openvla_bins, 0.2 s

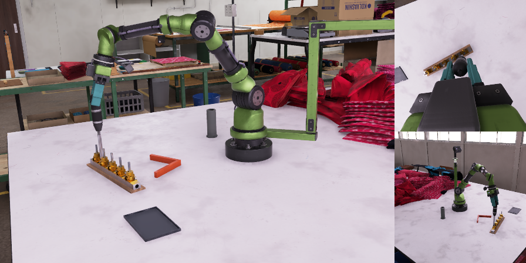R -340 -102 1450, -25 95 18, -33 -25 91, 33. Camera 540, -4 -96 -29

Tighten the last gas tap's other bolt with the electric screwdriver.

127 129 129 128 128 128 0
